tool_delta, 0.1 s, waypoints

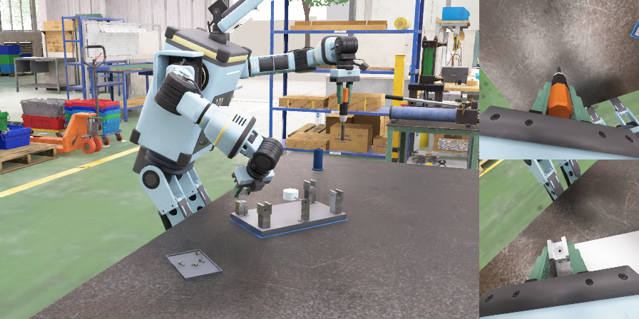R 6 465 1576, -35 71 62, 87 0 49, 31. L 401 242 2061, 0 100 -1, -86 0 -51, 30. Base. Camera 558, 0 22 97, 100 0 0

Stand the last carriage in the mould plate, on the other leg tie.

R496500505501499500469 L500499499500500500470 B500500500
